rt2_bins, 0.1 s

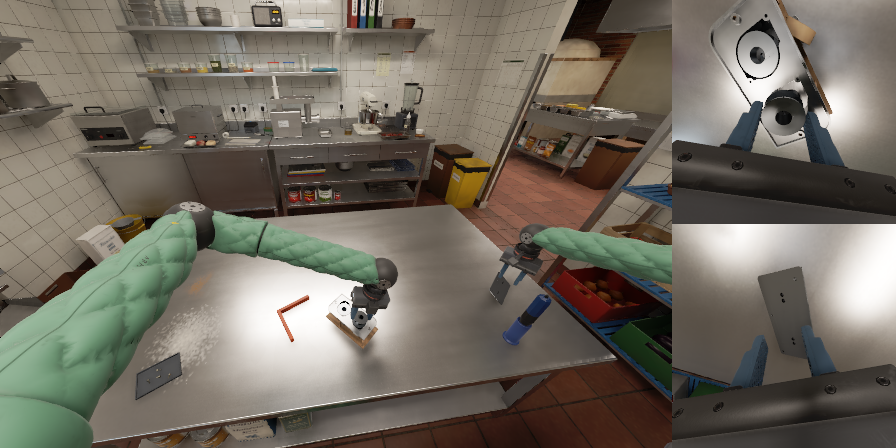R 650 -761 846, 0 0 -100, 80 60 0, 40. L 570 -156 844, 2 22 -98, -4 -97 -22, 48. Camera 150 -20 1529, 81 -10 -58, -13 -99 0

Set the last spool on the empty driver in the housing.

0 128 128 128 128 128 128 161 128 128 127 128 128 128 166
